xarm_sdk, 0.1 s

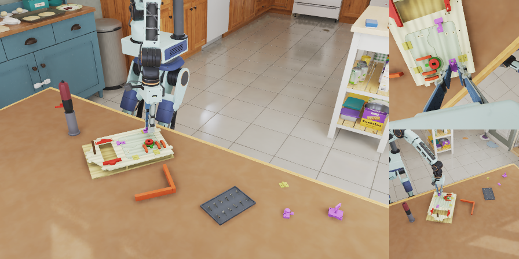R 489 381 65, 7 -6 -100, -55 -84 1, 20. Base. Camera 1348 1127 773, -71 -45 -54, -53 85 0
arm.set_servo_cartesian([488.8, 380.7, 65.2, 179.5, -5.1, -33.1])
arm.set_gripper_position(121)
base.move(0.0, 0.0, 0.0)

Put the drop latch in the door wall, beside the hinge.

arm.set_servo_cartesian([488.7, 380.7, 56.2, 179.8, -4.9, -33.1])
arm.set_gripper_position(84)
base.move(0.0, 0.2, 0.0)
